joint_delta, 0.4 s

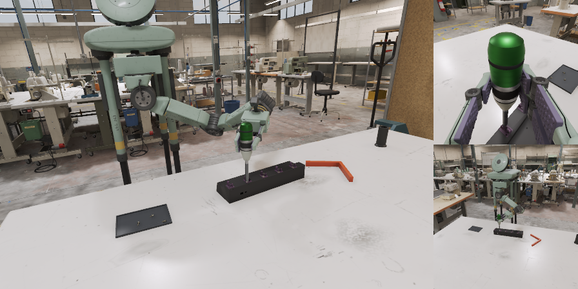R joints -81 60 59 92 70 67 48, 797 207 181, 67 -68 -31, -71 -70 1, 37. Torso joints 613. Base. Camera 1391 -131 429, -87 36 -34, 40 92 -6

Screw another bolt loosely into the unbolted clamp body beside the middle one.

R500498502498501501502484 B500500500
